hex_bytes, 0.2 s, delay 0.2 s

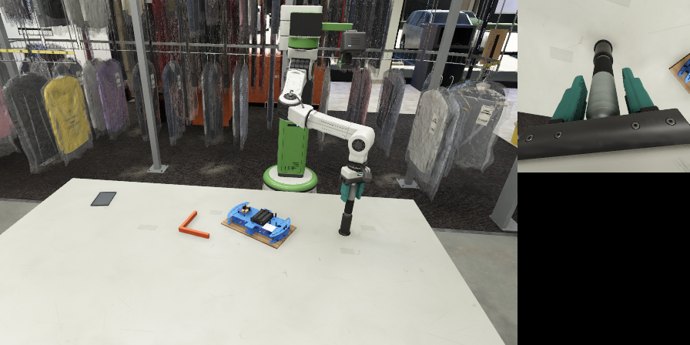R 365 637 1037, 0 100 0, -94 0 -34, 51. Base. Camera 810, 1 46 89, 100 -2 0

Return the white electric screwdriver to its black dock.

8007F571D800800800678800800800
